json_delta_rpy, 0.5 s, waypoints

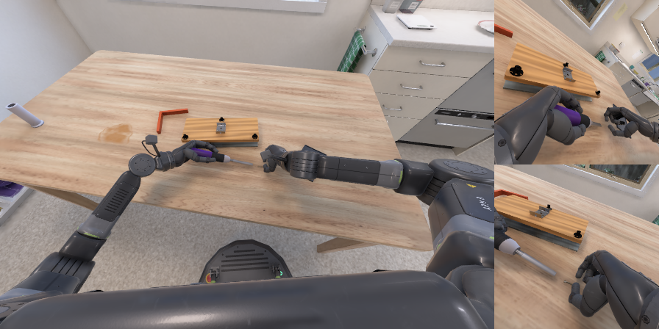R 445 -93 13, 4 37 -93, 100 -8 1, 3, tips 17 34 106, 18 60 108, 7 44 74, -10 40 66, -22 39 60. L 462 94 69, -16 -94 -30, -98 10 18, 22, tips 14 -27 124, 23 -61 125, 6 -65 124, -11 -43 57, -22 -41 51. Base. Head -3 53. Camera 107 -4 559, 53 -4 -85, -6 -100 1

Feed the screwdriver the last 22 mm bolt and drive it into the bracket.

{"right": {"position": {"x": -0.3, "y": -0.4, "z": 5.9}, "thumb": {"thumb_x": 0.1, "thumb_y": 0.3, "thumb_z": 0.0}, "index": {"index_x": -0.1, "index_y": 0.0, "index_z": -0.1}, "middle": {"middle_x": 0.0, "middle_y": 0.1, "middle_z": -0.3}, "ring": {"ring_x": 0.0, "ring_y": 0.5, "ring_z": -0.4}, "little": {"little_x": 0.1, "little_y": 0.5, "little_z": -0.4}}, "left": {"position": {"x": 2.0, "y": 29.5, "z": 6.9}, "grip": 0.08, "thumb": {"thumb_x": 0.8, "thumb_y": -23.1, "thumb_z": -7.9}, "index": {"index_x": -1.2, "index_y": 9.8, "index_z": -3.4}, "middle": {"middle_x": -0.2, "middle_y": 11.1, "middle_z": -4.8}, "ring": {"ring_x": 0.3, "ring_y": 0.2, "ring_z": -0.6}, "little": {"little_x": 0.7, "little_y": 0.8, "little_z": 0.6}}}
